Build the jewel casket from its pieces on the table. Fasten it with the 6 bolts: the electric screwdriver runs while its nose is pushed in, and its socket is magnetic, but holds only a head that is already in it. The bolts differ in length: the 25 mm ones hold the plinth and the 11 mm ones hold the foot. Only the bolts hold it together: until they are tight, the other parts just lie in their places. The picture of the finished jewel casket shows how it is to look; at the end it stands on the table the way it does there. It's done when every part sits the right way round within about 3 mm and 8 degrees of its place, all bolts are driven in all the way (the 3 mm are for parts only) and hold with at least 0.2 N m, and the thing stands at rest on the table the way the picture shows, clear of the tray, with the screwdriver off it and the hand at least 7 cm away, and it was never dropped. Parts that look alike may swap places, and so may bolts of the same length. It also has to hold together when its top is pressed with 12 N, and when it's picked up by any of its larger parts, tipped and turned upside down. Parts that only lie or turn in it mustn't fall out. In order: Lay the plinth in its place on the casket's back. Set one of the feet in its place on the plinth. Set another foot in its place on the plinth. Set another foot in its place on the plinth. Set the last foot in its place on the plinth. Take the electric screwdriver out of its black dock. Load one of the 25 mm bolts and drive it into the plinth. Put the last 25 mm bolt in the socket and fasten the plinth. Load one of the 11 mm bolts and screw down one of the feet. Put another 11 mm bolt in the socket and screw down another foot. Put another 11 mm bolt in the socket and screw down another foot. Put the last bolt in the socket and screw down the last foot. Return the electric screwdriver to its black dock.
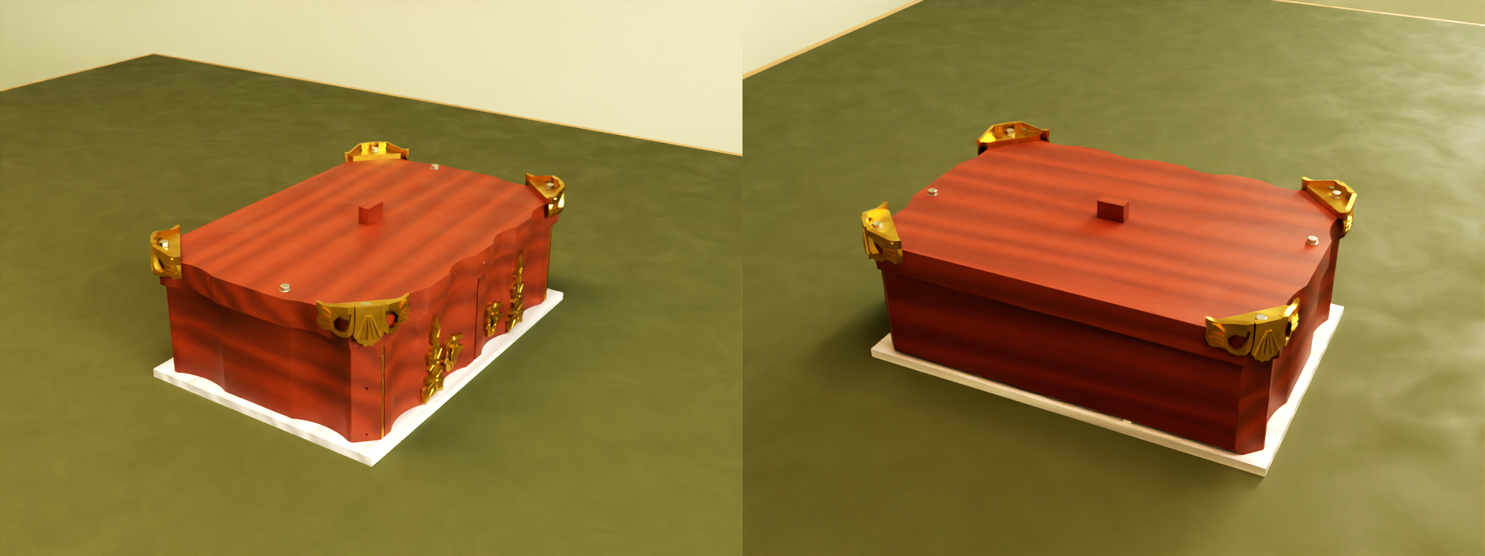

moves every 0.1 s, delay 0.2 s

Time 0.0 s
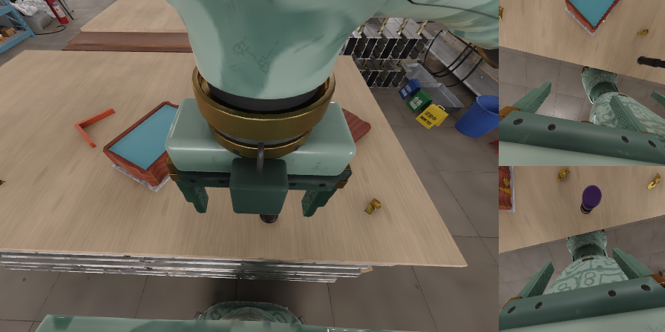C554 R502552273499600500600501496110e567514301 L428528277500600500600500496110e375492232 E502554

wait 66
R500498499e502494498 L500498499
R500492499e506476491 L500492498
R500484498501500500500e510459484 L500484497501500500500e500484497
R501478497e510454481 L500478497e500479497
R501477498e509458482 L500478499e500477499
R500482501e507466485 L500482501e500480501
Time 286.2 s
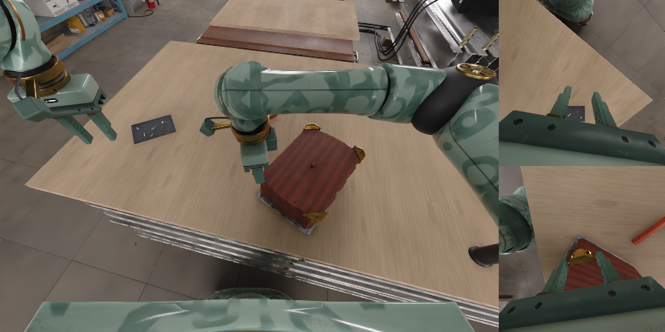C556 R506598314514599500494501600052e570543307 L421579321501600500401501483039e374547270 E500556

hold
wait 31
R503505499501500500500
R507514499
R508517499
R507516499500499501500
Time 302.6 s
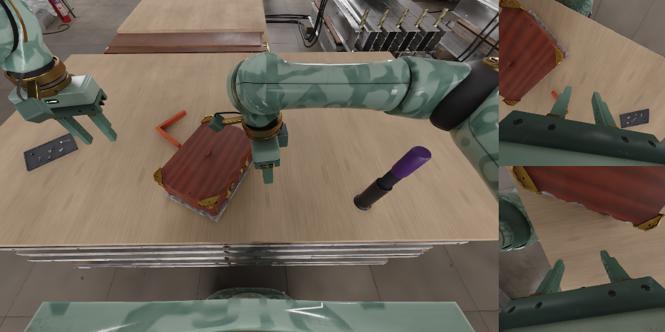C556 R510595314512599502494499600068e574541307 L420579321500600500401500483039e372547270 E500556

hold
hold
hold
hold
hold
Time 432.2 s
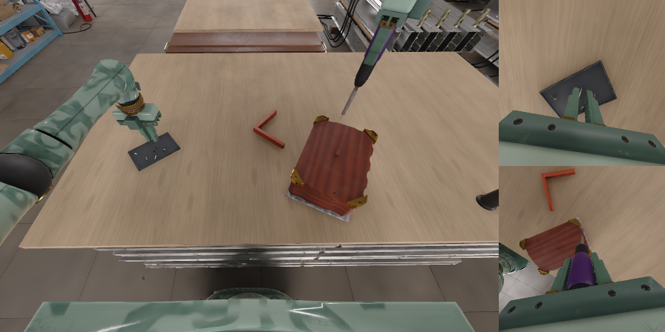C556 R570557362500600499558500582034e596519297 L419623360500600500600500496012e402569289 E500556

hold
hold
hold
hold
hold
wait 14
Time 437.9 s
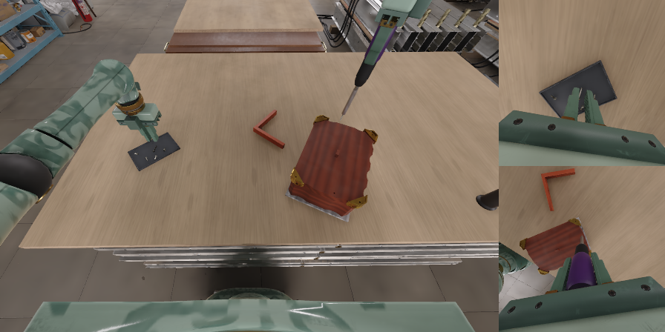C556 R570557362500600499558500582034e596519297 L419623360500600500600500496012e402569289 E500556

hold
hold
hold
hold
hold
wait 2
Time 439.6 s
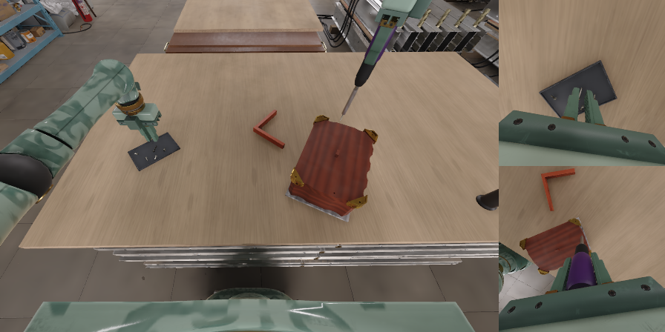C556 R570557362500600499558500582034e596519297 L419623360500600500600500496012e402569289 E500556

hold
hold
hold
hold
hold
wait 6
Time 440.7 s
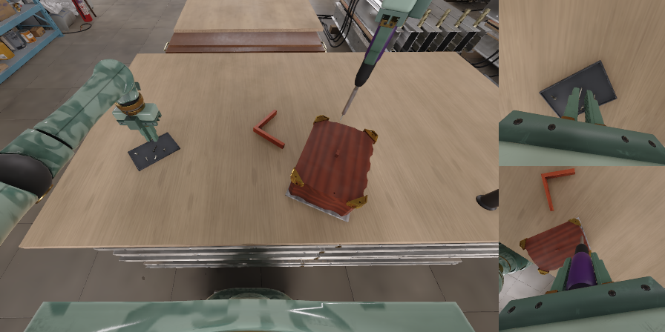C556 R570557362500600499558500582034e596519297 L419623360500600500600500496012e402569289 E500556

hold
hold
hold
hold
hold
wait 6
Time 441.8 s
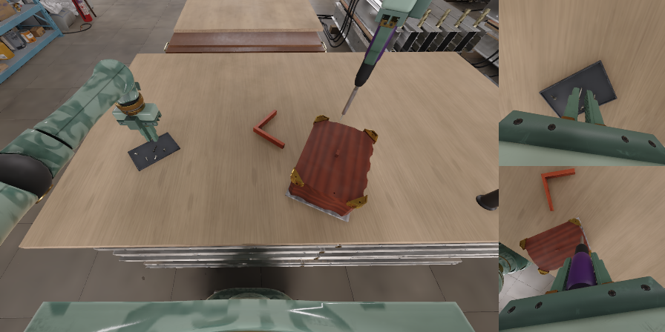C556 R570557362500600499558500582034e596519297 L419623360500600500600500496012e402569289 E500556

hold
hold
hold
hold
hold
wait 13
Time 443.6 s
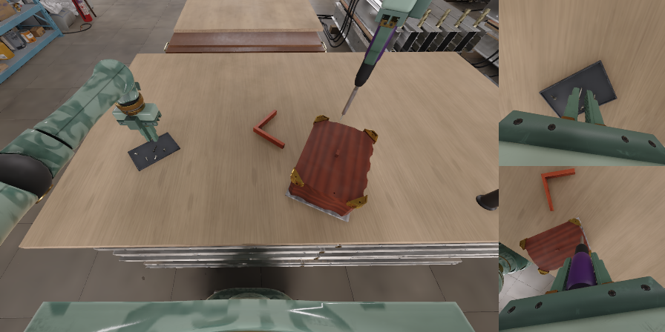C556 R570557362500600499558500582034e596519297 L419623360500600500600500496012e402569289 E500556

hold
hold
hold
hold
hold
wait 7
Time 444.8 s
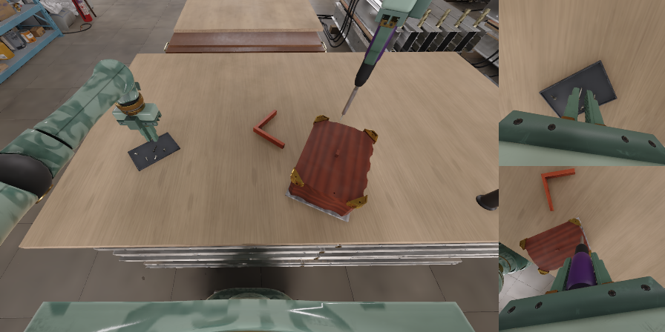C556 R570557362500600499558500582034e596519297 L419623360500600500600500496012e402569289 E500556

hold
hold
hold
hold
hold
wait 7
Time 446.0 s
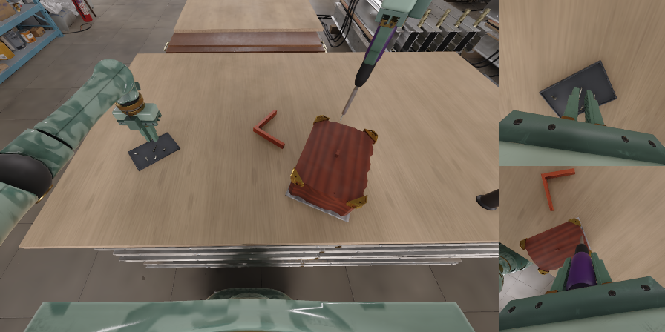C556 R570557362500600499558500582034e596519297 L419623360500600500600500496012e402569289 E500556

hold
hold
hold
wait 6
R500500498
R500502498
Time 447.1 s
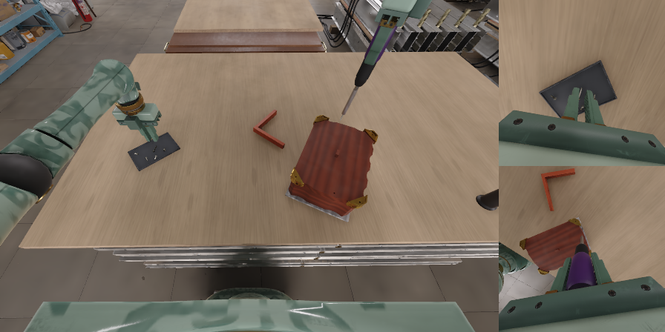C556 R570557362500600499558500582034e596519297 L419623360500600500600500496012e402569289 E500556

R500503498
R500503498
R500503499
R500503499
R500503499
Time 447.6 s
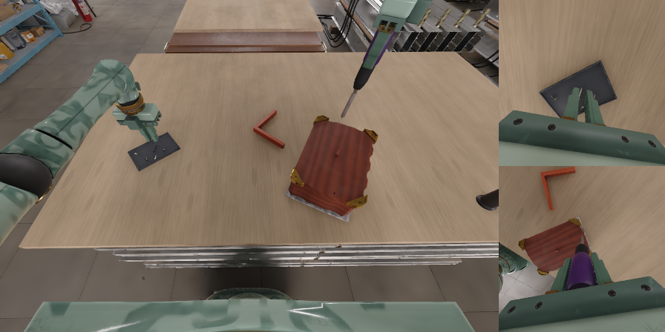C556 R570559362500600499558500582034e597521297 L419623360500600500600500496012e402569289 E500556

R500502499
hold
R501499499
hold
R500499499
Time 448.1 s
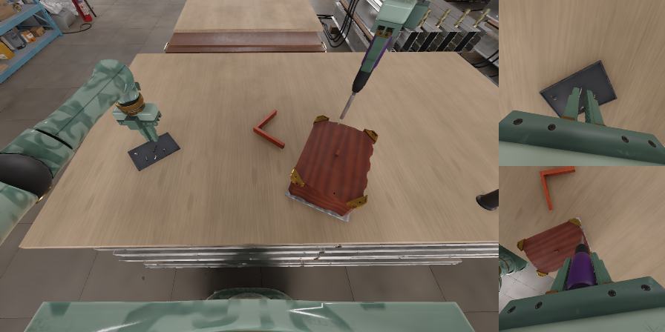C556 R570561362500600499558500582034e597522297 L419623360500600500600500496012e402569289 E500556

hold
R500499499
R500500499
hold
R500499499
R500499499
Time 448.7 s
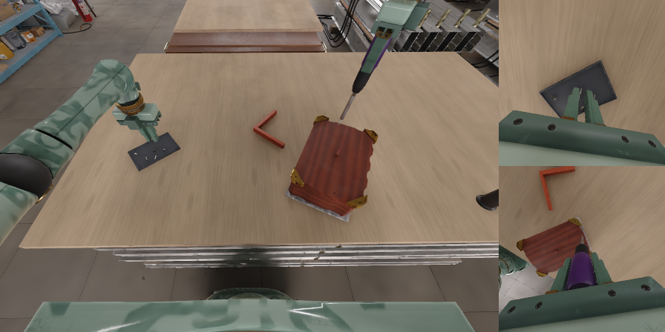C556 R570561362500600499558500582034e598522297 L419623360500600500600500496012e402569289 E500556

hold
R500500498
R500501498
hold
R500499499
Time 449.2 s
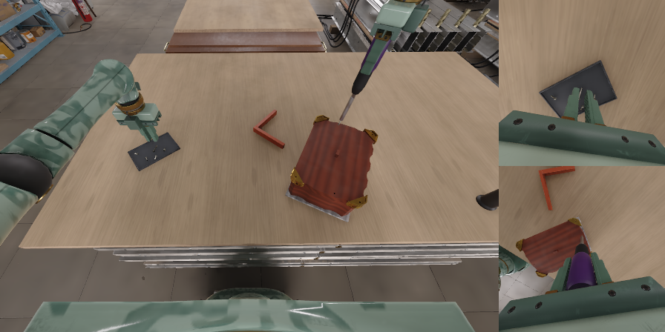C556 R570562361500600499558500582034e598523297 L419623360500600500600500496012e402569289 E500556

hold
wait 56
R500499499
R500501499
R500503499
R500503499
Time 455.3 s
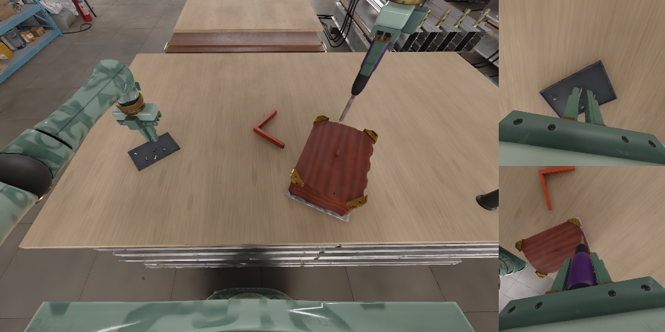C556 R570563362500600499558500582034e598523297 L419623360500600500600500496012e402569289 E500556

R500503499
R500504499
R500504499
R500504499
R501504498
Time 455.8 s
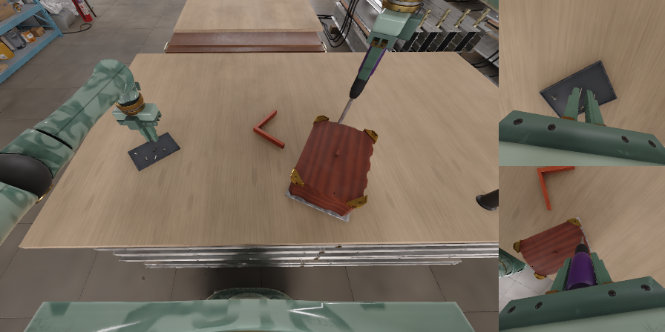C556 R570566362500600500558500582034e599525297 L419623360500600500600500496012e402569289 E500556

R501504499
hold
R500503499
hold
R501504499
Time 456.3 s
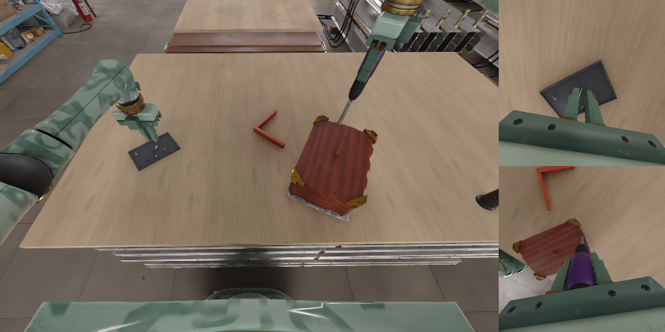C556 R570566362500600500558500582034e599525297 L419623360500600500600500496012e402569290 E500556

hold
hold
hold
hold
R501504499
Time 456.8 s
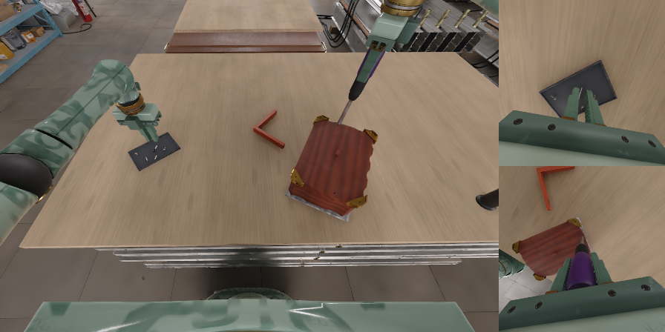C556 R570567362500600500558500582034e599525297 L419623360500600500600500496012e402569290 E500556

hold
hold
hold
hold
R501504499
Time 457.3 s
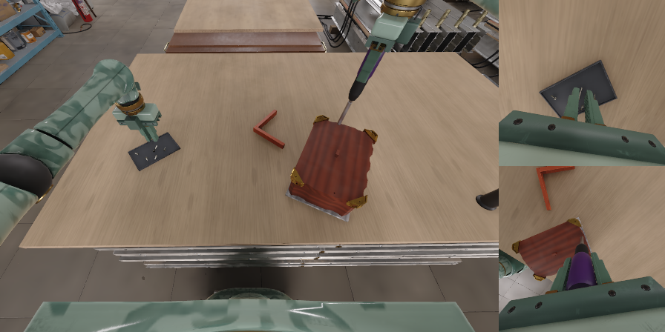C556 R570567362500600500558500582034e600526297 L419623360500600500600500496012e402569290 E500556

hold
hold
hold
R500504499
hold
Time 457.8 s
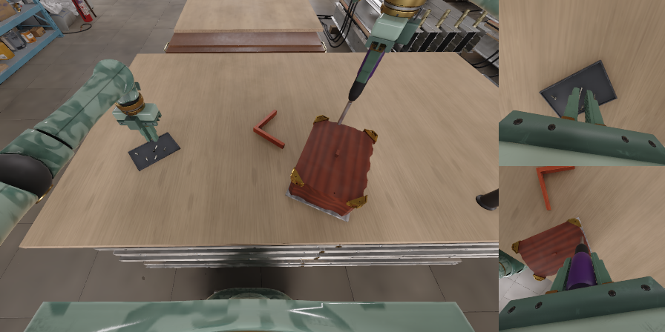C556 R571567362500600500558500582034e600526297 L419623360500600500600500496012e402569290 E500556

hold
R501504500
hold
R501504499
hold
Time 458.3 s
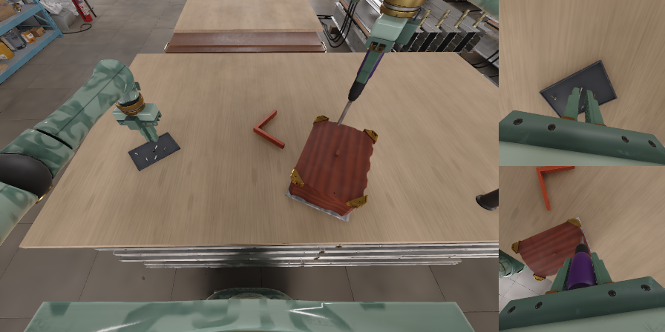C556 R570567362500600500558500582034e599526297 L419623360500600500600500496012e402569290 E500556

R501504499
hold
hold
R501505499
hold
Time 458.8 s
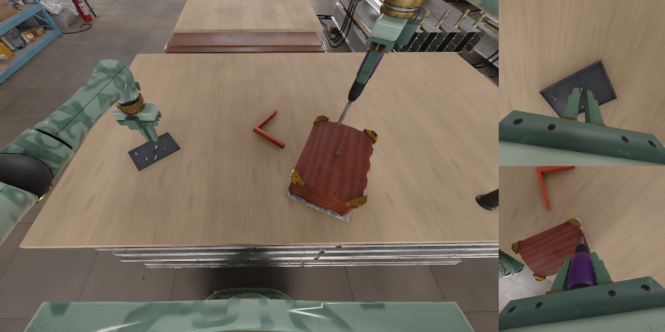C556 R571567362500600500558500582034e600526297 L419623360500600500600500496012e402569290 E500556

hold
hold
hold
hold
hold
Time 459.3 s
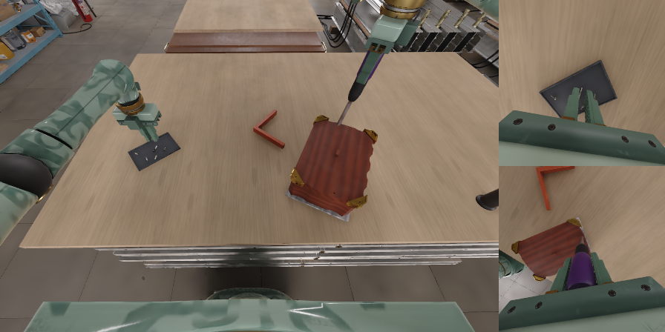C556 R571568362500600500558500582034e600526297 L419623360500600500600500496012e402569290 E500556

hold
hold
hold
R500505499
hold
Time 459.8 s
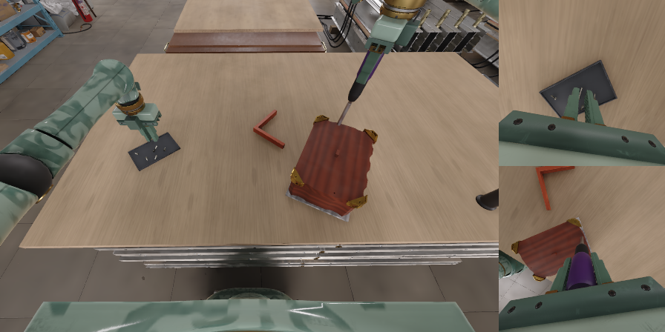C556 R571568362500600500558500582034e600526297 L419623360500600500600500496012e402569290 E500556

R501504500
hold
R501504499
hold
hold
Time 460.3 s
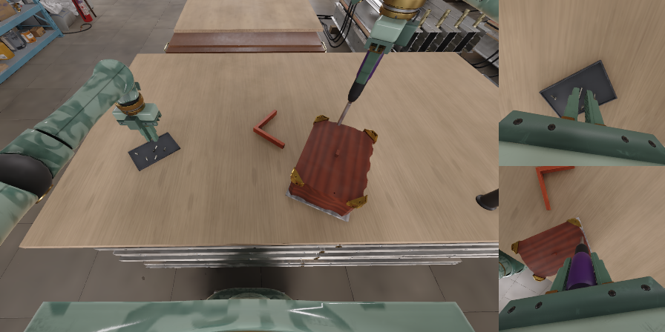C556 R571568362500600500558500582034e600526297 L419623360500600500600500496012e402569290 E500556

hold
R501505499
hold
hold
hold
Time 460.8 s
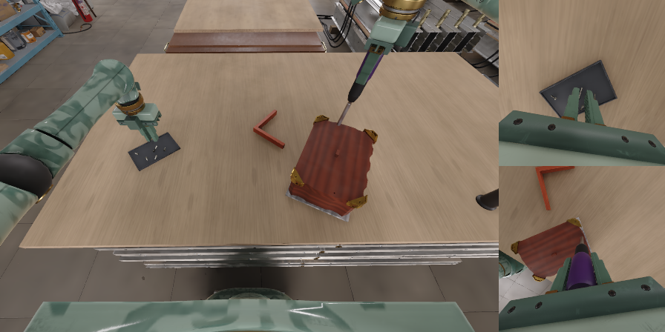C556 R571568362500600500558500582034e600526297 L419623360500600500600500496012e402569290 E500556

hold
hold
hold
hold
hold
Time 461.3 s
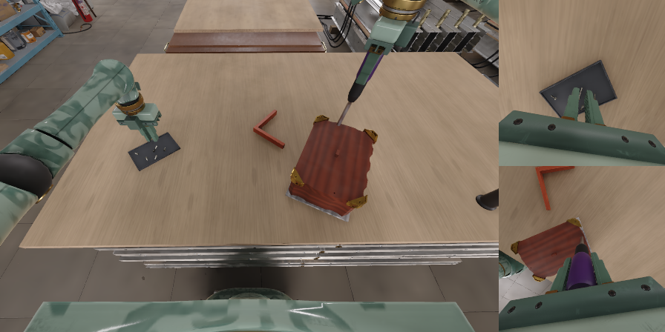C556 R571568362500600500558500582034e600526297 L419623360500600500600500496012e402569290 E500556

hold
R500505499
hold
R501504500
hold
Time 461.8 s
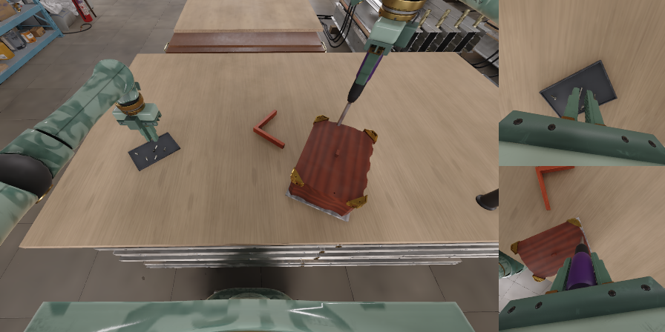C556 R570568362500600500558500582034e600526297 L419623360500600500600500496012e402569290 E500556

R501504499
hold
hold
hold
hold
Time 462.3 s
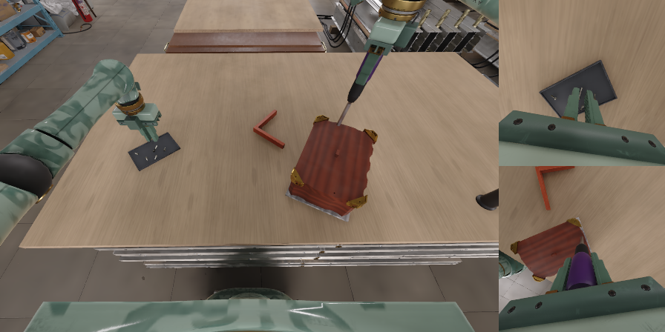C556 R571568362500600500558500582034e600526297 L419623360500600500600500496012e402569290 E500556

hold
R500505499
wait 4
R501504499
Re499508501
hold
hold
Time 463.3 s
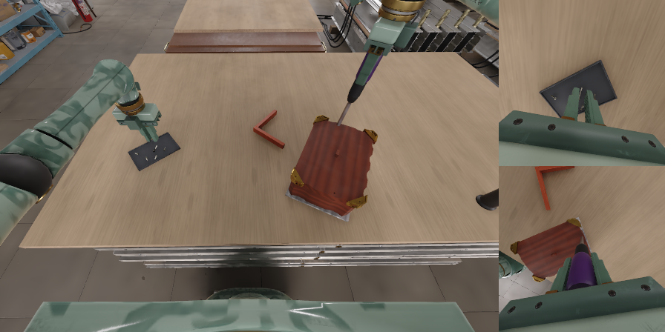C556 R571569362500600500558500582034e600528297 L419623360500600500600500496012e402570290 E500556

hold
hold
hold
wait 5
R501502500
R501501500
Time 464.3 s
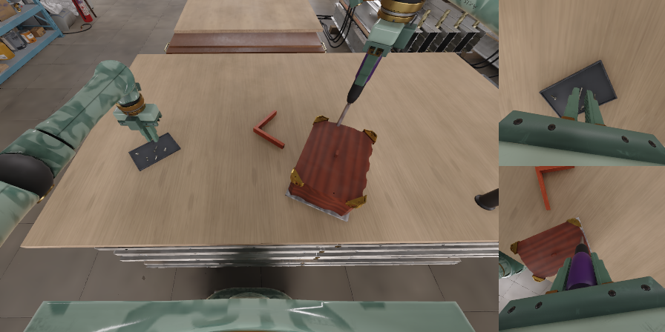C556 R570569362500600500558500582034e600529297 L419623360500600500600500496012e402570290 E500556

R501500499
R502498499
R502498499
R501498499
R501497498
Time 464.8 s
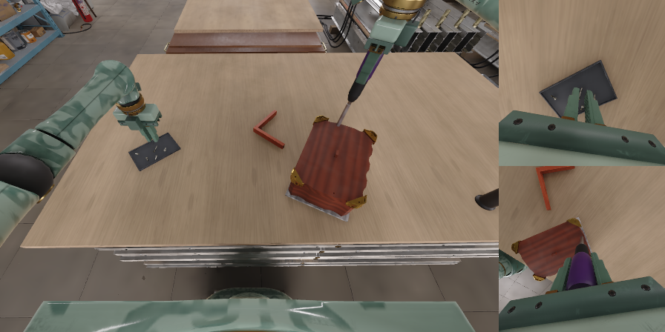C556 R571568362500600500558500582034e599528297 L419623360500600500600500496012e402570290 E500556

R500495498
R500492498
R500489498
R499487498
R499486499
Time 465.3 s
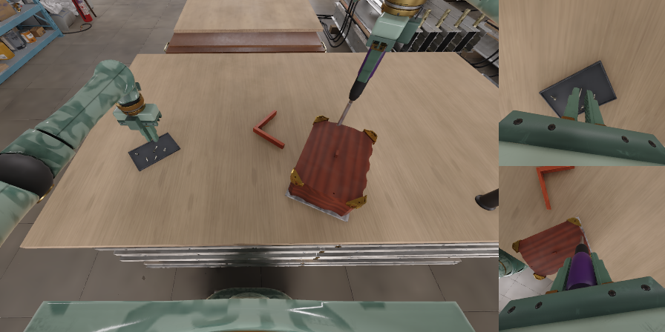C556 R571566361500600499558500582034e599527297 L419623360500600500600500496012e402570290 E500556

R500486500
R501486500
R500488500
R500492500
hold
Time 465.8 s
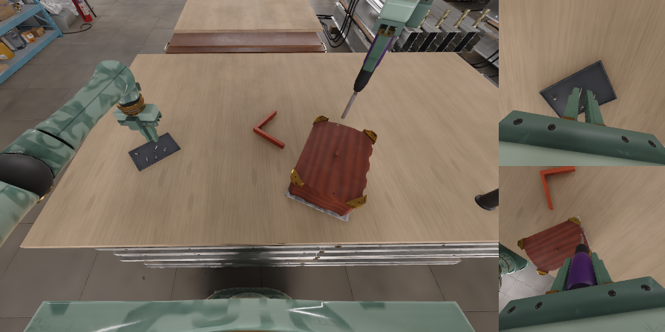C556 R571559362500600499558500582034e598523297 L419623360500600500600500496012e402570290 E500556

hold
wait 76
L500501498
L500503496
L500504496500501500500
L500504497
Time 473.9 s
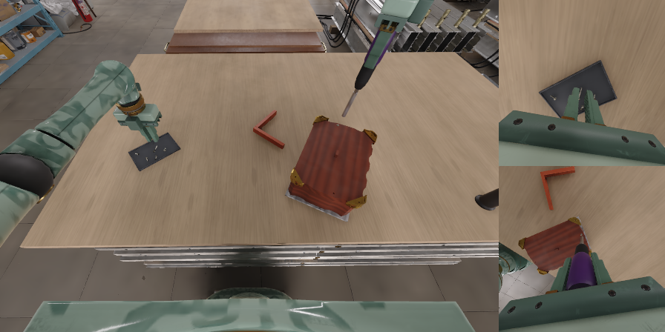C556 R571558362500600499558500582034e597522297 L419624359500600499600500496012e402570289 E500556

L500504497
L499504497
L499505497501501500500
L500505497
L500504496
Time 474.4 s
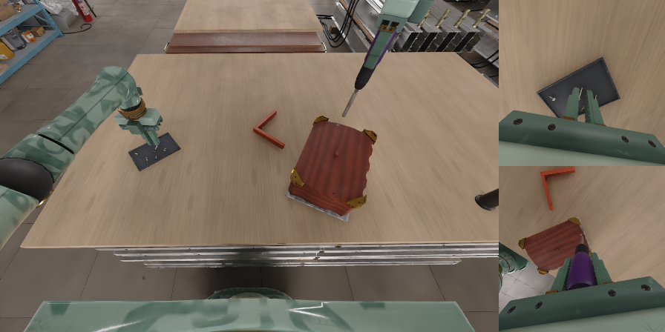C556 R571558362500600499558500582034e597522297 L419626358500600499600500495012e401571288 E500556

L500503496
L500503497
L500504498
L500503499
L500502500
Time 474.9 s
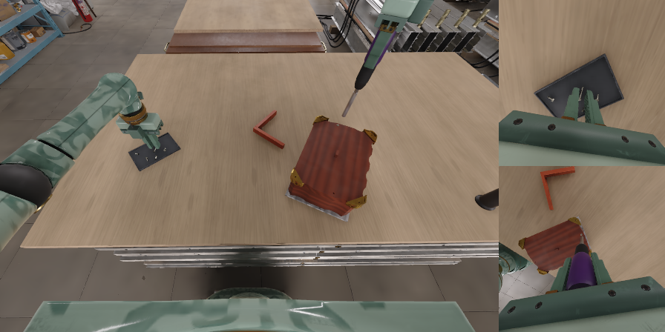C556 R571558362500600499558500582034e597522297 L419629357500600500600500494012e401573286 E500556

L500502500
L500501500
L500500500
L500500500
hold
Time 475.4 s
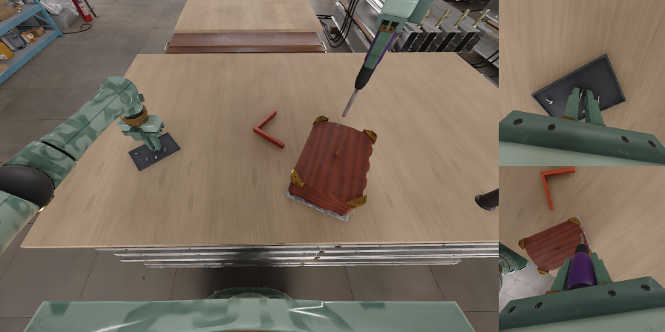C556 R571558362500600499558500582034e597522297 L419631357500600500600500494012e401573286 E500556

L500500499
hold
L499500499
L499501499
L500501499
L500499499
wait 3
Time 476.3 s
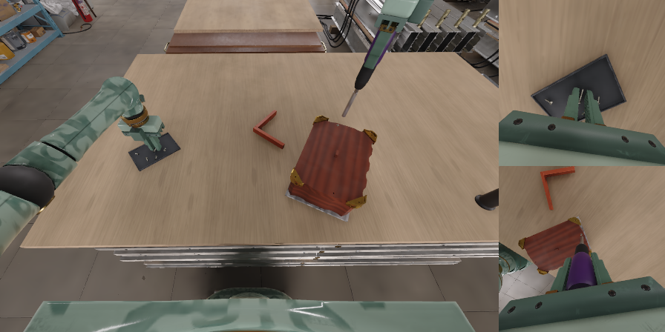C556 R571558362500600499558500582034e597522297 L419631357500600500600500494012e401574286 E500556

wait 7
L500500500500500500496
hold
hold
L500499499
hold
hold
L499499499500500500504
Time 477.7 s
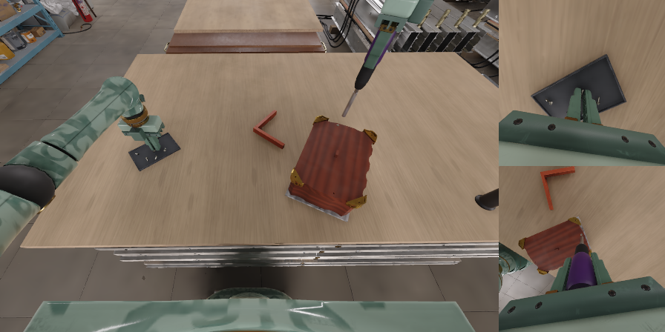C556 R571558362500600499558500582034e597522297 L419631357500600500600500494006e401574286 E500556

L499499497500500500504
L499499496500500500497
L500500496
hold
hold
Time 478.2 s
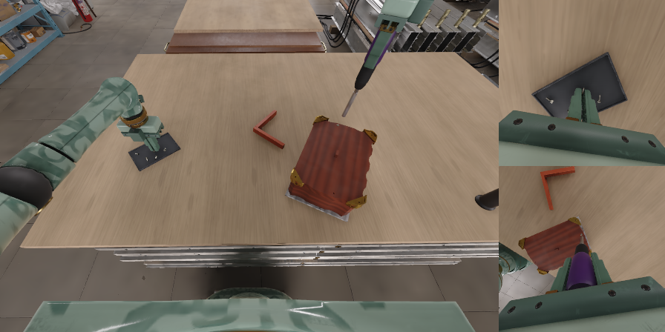C556 R571558362500600499558500582034e597522297 L419631356500600500600500494004e400574286 E500556

L500500499500500500497
hold
hold
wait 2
L500500499500500500504
hold
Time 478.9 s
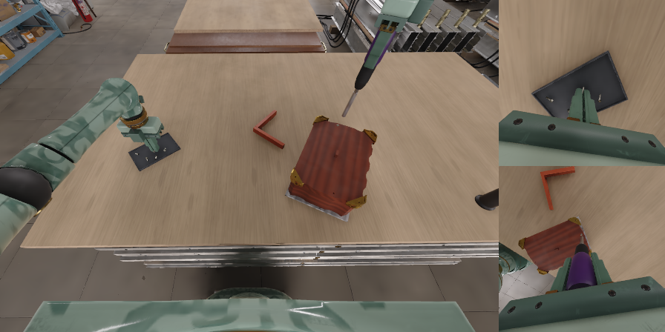C556 R571558362500600499558500582034e597522297 L419631356500600500600500494002e400574286 E500556

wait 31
L500494500501502500500
L500482501502505499500
L503472501505512498500
L510470501509523497500
L516471500513532497500
L518472497515535497500
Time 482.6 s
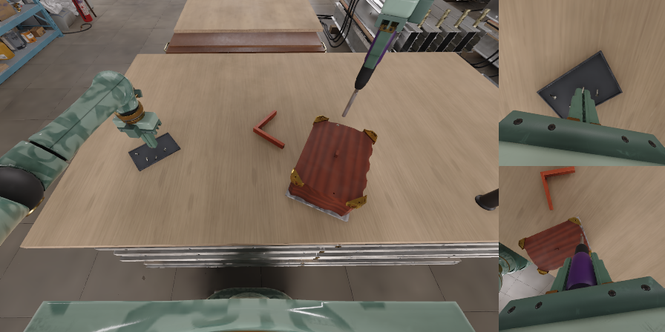C556 R571558362500600499558500582034e597522297 L420624356501600504599499484002e397572284 E500556

L520474495516535498500
L522476496516534500500
L524481497517533502500
L528488496519533504500
L531494495521532506500
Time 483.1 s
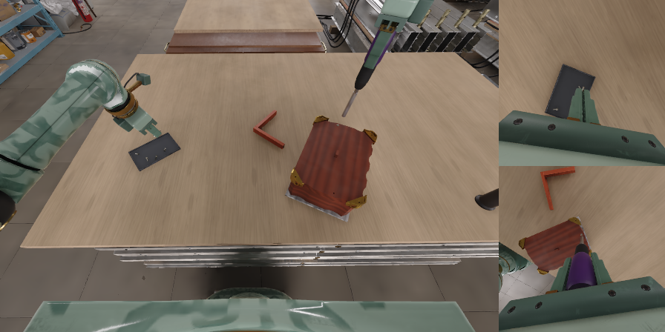C556 R571558362500600499558500582034e597522297 L430610355514595527569510429002e390573277 E500556

L533497494522530508500
L534498495522529509500
L534497497522529510500e507516490
R494497498 L534496497523528512500
R483496496 L533495496524526513500
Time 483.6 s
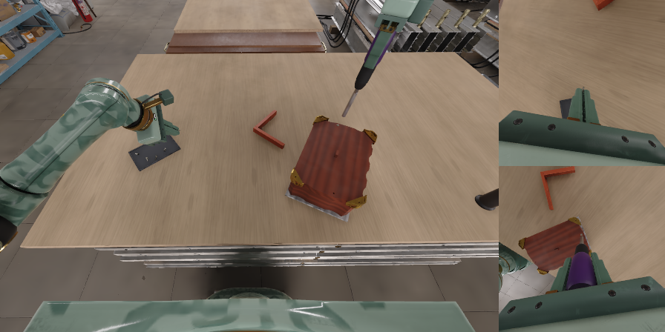C556 R571558362500600499558500582034e597522297 L449606353527581552509552415002e390581270 E500556

R471495494500499500500 L533495496525525514500
R461494493500498500500 L532495495526524515500
R456494492500498500500 L532495494526522517500
R453494490 L532496493527520518500
R454493490500498500500 L532497493527519518500
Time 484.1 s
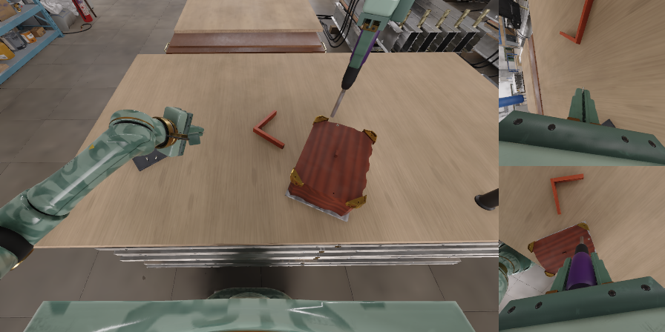C556 R559557360501600499556500583034e593520299 L466604351537563568461577450002e393586267 E500556

R455492490 L532497493528517519500
R455491490500498501500 L533497493529515520500
R455491492 L532498493529514521500
R454492493500499500500 L531499493529512522500
R454494493500498500500 L529502493529510522500
